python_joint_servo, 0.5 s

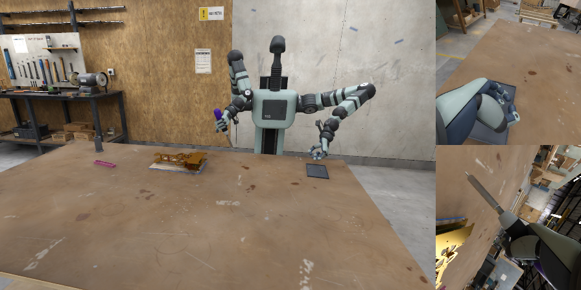R joints 158 7 20 135 57 26 -32, 479 -318 202, 25 -84 -48, 95 31 -5, 0, tips 30 53 87, 16 30 59, 5 29 58, -8 27 54. L joints 136 61 30 132 24 15 16, 453 166 71, 8 -78 -62, -84 -39 38, 3, tips 14 -29 91, 15 -51 92, 5 -37 62, -8 -34 55. Torso joints 597. Base. Camera 1588 -126 526, -93 -14 -34, -15 99 0
right.servo_j([2.766, 0.124, 0.342, 2.358, 0.989, 0.452, -0.567])
right.gripper.move(0.000)
right.move_thumb(0.030, 0.053, 0.087)
right.move_index(0.016, 0.030, 0.059)
right.move_middle(0.005, 0.029, 0.058)
right.move_ring(-0.008, 0.027, 0.054)
left.servo_j([2.369, 1.065, 0.530, 2.305, 0.421, 0.258, 0.285])
left.gripper.move(0.003)
left.move_thumb(0.014, -0.029, 0.091)
left.move_index(0.015, -0.051, 0.092)
left.move_middle(0.005, -0.037, 0.062)
left.move_ring(-0.008, -0.034, 0.055)
torso.move(0.597)
base.move(0.000, 0.000, 0.000)

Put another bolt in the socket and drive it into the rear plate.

right.servo_j([2.675, 0.114, 0.095, 2.283, 1.141, 0.486, -0.568])
right.move_thumb(0.029, 0.055, 0.086)
right.move_index(0.018, 0.038, 0.047)
right.move_middle(0.005, 0.037, 0.049)
right.move_ring(-0.008, 0.035, 0.044)
left.servo_j([2.365, 1.066, 0.529, 2.304, 0.417, 0.261, 0.282])
left.move_thumb(0.014, -0.029, 0.090)
left.move_index(0.015, -0.050, 0.092)
torso.move(0.599)
